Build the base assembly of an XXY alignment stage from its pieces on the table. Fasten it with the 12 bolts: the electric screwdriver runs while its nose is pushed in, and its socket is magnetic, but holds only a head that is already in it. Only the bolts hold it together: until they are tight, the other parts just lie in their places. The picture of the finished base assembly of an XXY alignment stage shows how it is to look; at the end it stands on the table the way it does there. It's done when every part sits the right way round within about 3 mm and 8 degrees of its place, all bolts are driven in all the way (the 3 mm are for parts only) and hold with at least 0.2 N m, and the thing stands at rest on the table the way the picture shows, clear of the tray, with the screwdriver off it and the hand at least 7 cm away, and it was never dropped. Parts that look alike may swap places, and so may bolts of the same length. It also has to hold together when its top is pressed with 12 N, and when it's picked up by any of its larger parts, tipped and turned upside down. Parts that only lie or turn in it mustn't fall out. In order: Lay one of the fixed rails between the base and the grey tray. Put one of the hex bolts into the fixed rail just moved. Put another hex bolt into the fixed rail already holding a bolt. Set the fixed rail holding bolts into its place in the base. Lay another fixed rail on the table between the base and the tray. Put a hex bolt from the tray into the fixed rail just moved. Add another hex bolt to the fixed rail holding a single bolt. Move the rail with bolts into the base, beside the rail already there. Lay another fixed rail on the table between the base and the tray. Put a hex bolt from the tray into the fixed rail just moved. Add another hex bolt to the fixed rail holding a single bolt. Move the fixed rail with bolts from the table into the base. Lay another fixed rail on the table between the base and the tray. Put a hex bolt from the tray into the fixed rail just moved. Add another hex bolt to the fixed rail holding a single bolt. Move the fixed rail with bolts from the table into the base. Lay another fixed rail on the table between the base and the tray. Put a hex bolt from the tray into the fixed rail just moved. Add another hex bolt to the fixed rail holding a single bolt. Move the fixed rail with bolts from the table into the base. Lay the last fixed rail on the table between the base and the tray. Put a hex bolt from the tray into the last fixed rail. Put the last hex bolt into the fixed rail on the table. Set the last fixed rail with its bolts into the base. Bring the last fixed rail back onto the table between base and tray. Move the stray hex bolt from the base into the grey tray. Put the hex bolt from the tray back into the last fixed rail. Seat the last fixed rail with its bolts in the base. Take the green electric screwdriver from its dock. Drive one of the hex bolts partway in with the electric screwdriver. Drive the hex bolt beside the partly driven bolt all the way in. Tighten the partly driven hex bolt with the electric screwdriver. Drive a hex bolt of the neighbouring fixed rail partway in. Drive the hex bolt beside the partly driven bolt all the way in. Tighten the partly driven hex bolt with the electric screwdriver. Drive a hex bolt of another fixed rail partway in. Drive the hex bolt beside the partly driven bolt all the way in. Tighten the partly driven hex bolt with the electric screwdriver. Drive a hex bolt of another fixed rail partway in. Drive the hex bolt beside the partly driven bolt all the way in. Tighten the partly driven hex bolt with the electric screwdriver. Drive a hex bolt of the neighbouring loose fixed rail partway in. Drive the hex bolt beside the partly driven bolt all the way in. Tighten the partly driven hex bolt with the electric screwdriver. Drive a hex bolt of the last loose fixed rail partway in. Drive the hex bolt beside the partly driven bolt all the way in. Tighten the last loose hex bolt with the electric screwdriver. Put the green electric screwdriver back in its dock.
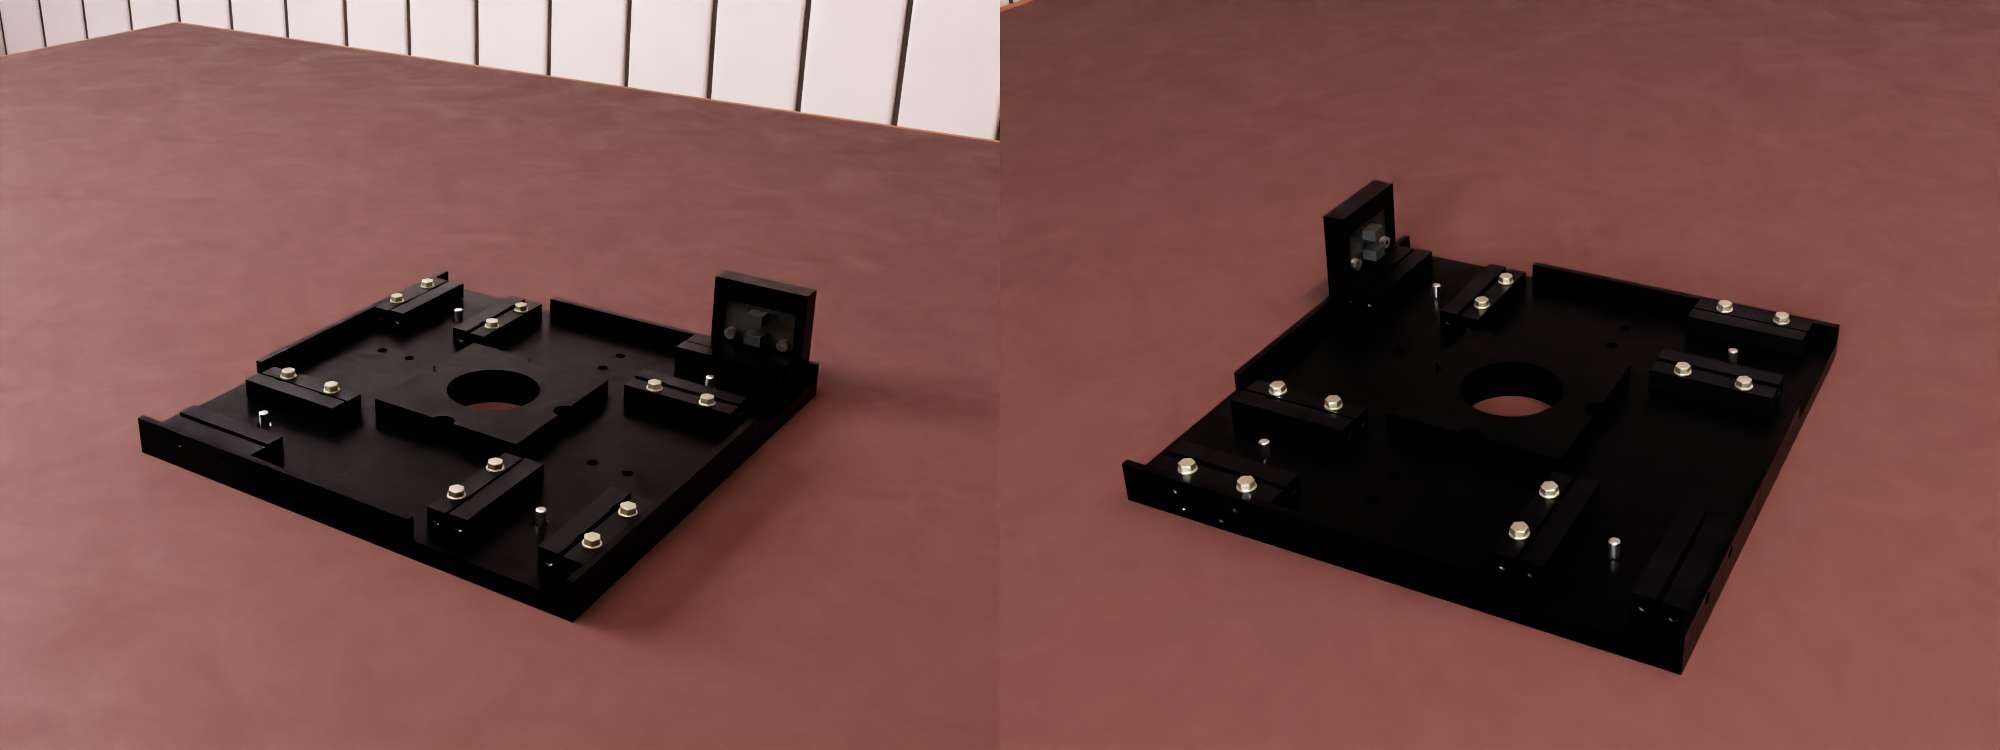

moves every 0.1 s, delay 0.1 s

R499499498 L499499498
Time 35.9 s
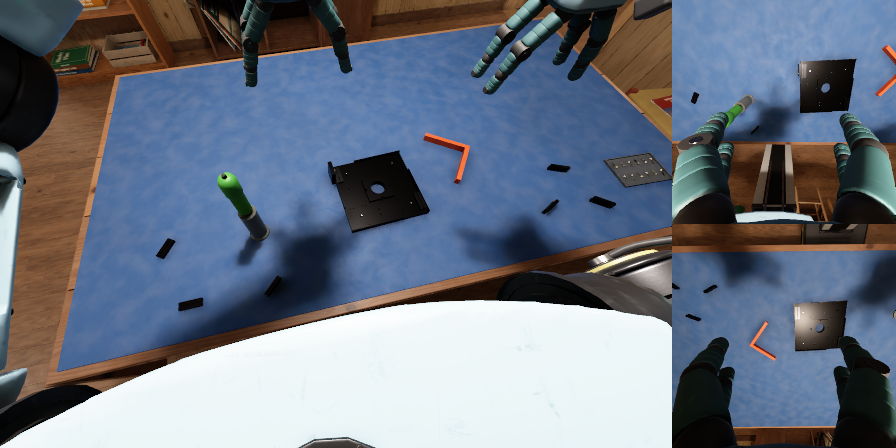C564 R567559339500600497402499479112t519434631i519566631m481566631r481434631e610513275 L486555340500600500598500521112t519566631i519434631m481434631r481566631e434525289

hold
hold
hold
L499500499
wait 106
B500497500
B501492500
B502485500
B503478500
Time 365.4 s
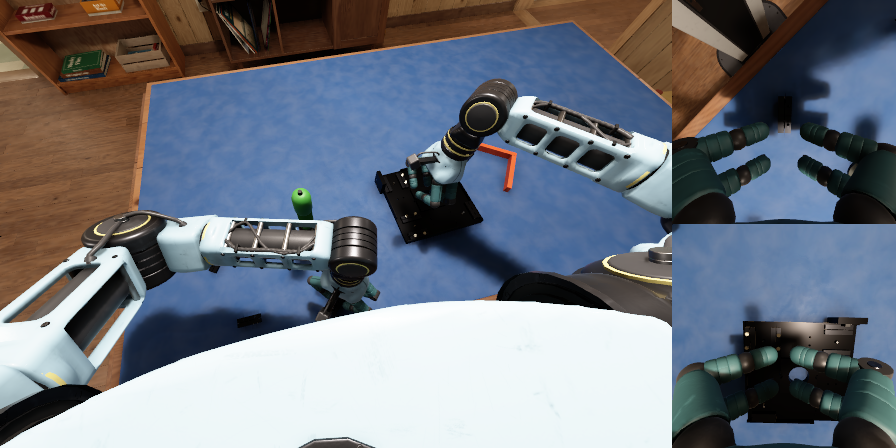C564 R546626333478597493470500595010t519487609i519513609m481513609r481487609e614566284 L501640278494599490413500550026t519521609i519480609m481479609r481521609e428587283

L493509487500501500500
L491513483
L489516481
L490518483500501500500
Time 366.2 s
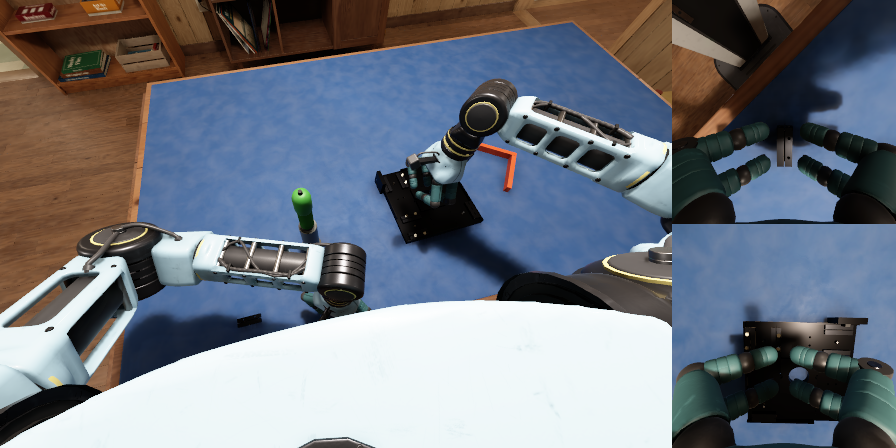C564 R546625333478597493470500595010t519487609i519513609m481513609r481487609e614566284 L497647271494599490414500551026t519521609i519480609m481479609r481521609e425590280

L499508499
hold
L499502498
hold
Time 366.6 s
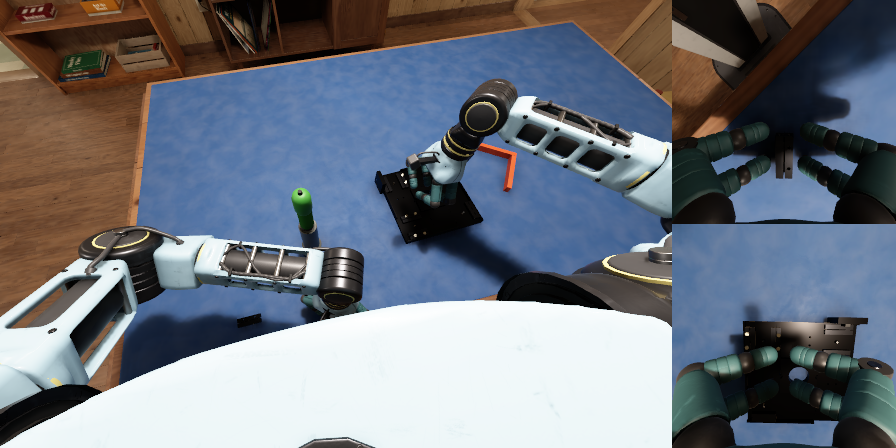C564 R546626333478597493470500595010t519487609i519513609m481513609r481487609e614566284 L497651270494599490414500551026t519521609i519480609m481479609r481521609e424591279

Lt500495500i500505500m500505500r500495500
hold
Li500505500m500505500r500495500
Lt500495500i500505500m500505500r500495500
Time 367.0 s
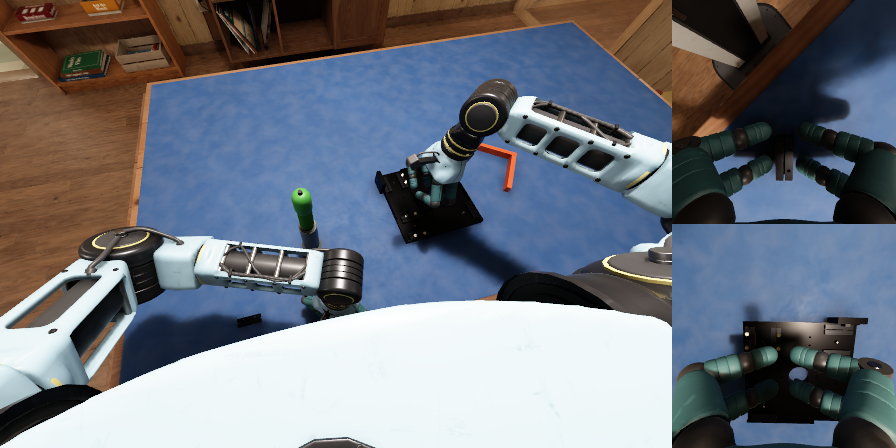C564 R546626333478597493470500595010t519487609i519513609m481513609r481487609e614566284 L497651270494599490414500551018t519517609i519483609m481483609r481517609e424591279

Lt500495500i500505500m500505500r500495500
Li500505500m500505500r500495500
Lt500495500i500505500m500501500r500501500
Lt500495501i500505501m500499500r500501500
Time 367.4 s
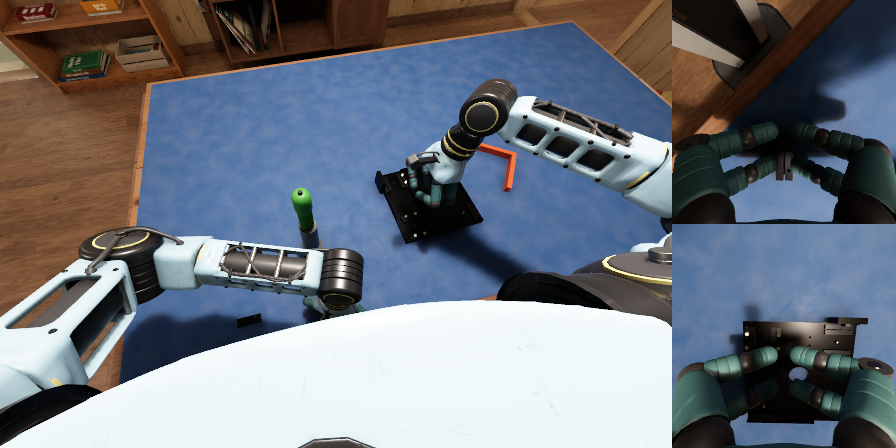C564 R546626333478597493470500595010t519487609i519513609m481513609r481487609e614566284 L497651270494599490414500551007t519512609i519489609m481487610r481514610e424591279

Li500505500
Lt500495500i500505500
Lt500499499i500501499m500503499r500498499
Lt500499498i500502497m500506497r500495497
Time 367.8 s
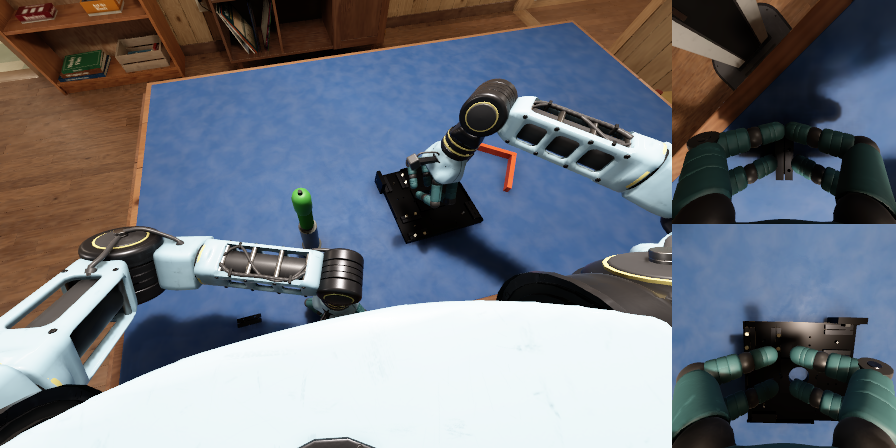C564 R546626333478597493470500595010t519487609i519513609m481513609r481487609e614566284 L497651270494599490414500551000t519507610i519493609m481486609r481515609e424591279

Li500502497
Lt500498498i500504497m500506497r500495497
Lr500496499
Lt500497499i500504498m500505498r500495498
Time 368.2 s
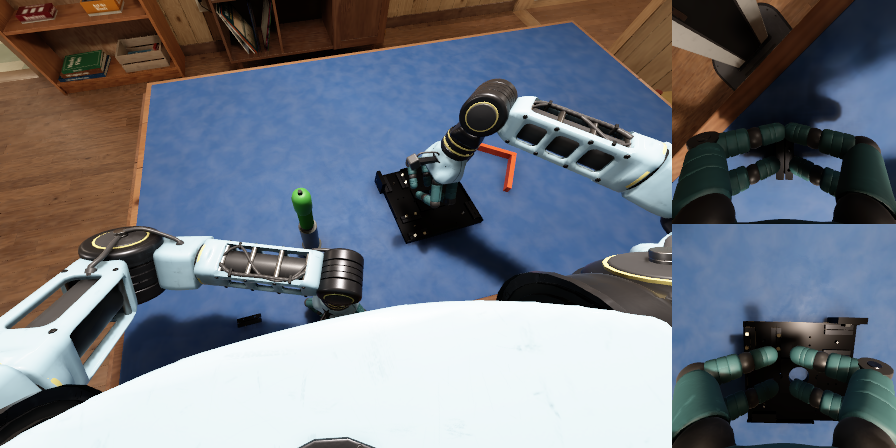C564 R546626333478597493470500595010t519487609i519513609m481513609r481487609e614566284 L497651270494599490414500551000t519507608i519494608m481489608r481513608e424591279

Li500504498r500494498
Lt500497498i500504497m500506497r500494497
Lt500497498i500505497m500507496r500493497
Lt500496497i500506496r500493496
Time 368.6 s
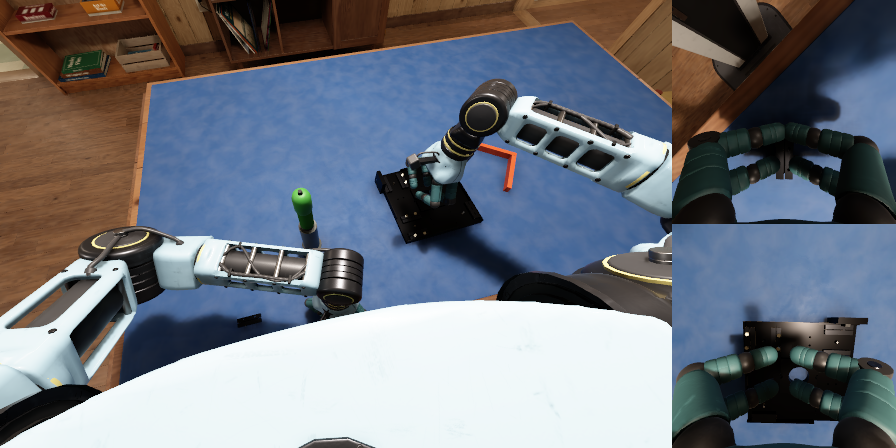C564 R546626333478597493470500595010t519487609i519513609m481513609r481487609e614566284 L497651270494599490414500551000t519506608i519494608m481489609r481513608e424591279

Lm500508495r500492496
Li500507495m500509494r500491495
Lt500495497
Lt500495496i500508494m500510493r500490493
hold
Lt500495496m500511493r500489493
Lt500494496i500509493m500512492r500489493
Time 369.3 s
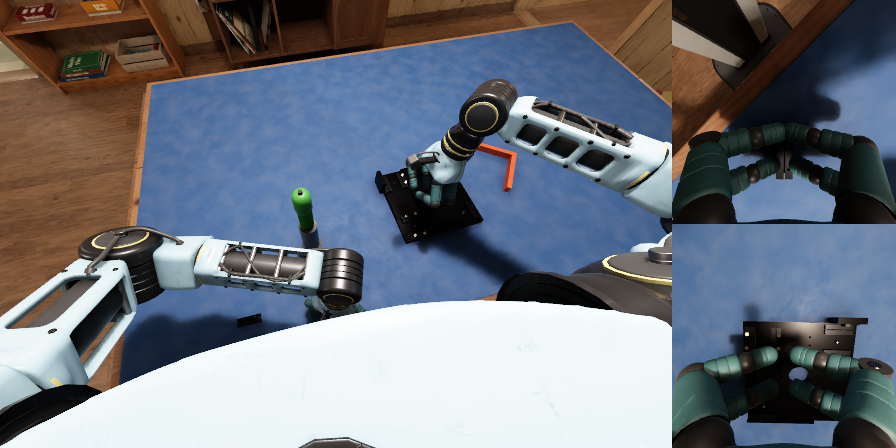C564 R546626333478597493470500595010t519487609i519513609m481513609r481487609e614566284 L497650270494599490414500551000t519506608i519495608m481489609r481512608e424591279

Lr500488492
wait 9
L499500499
L499497499
L499494499
L499489499m500512491
L498484499
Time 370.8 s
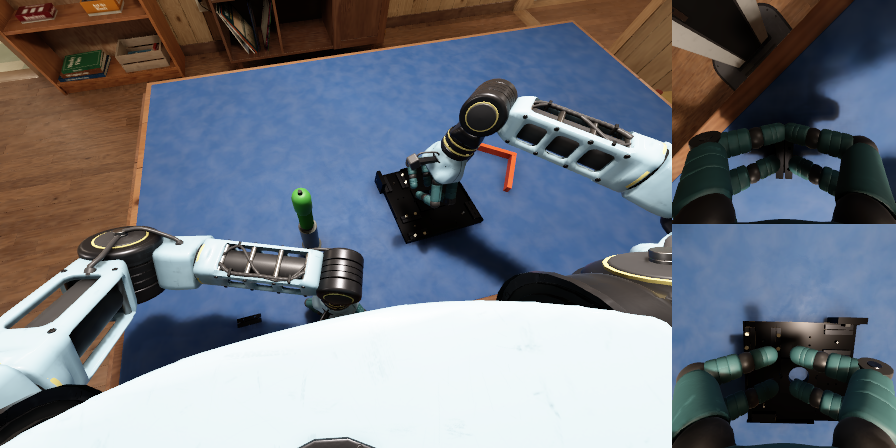C564 R546626333478597493470500595010t519487609i519513609m481513609r481487609e614566284 L497650270494599490414500551000t519506608i519495608m481489609r481512609e424590279

L495479501
L491476503
L483477505
L475480507
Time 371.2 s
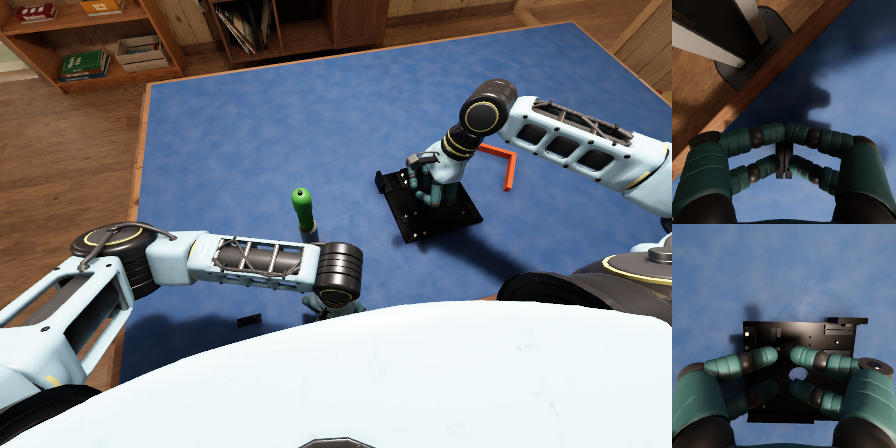C564 R546625333478597493470500595010t519487609i519513609m481513609r481487609e614566284 L496644271494599490414500551000t519506608i519495608m481489609r481512609e423589280

L467486509500500500500
L462491511
L459494512
L458496512
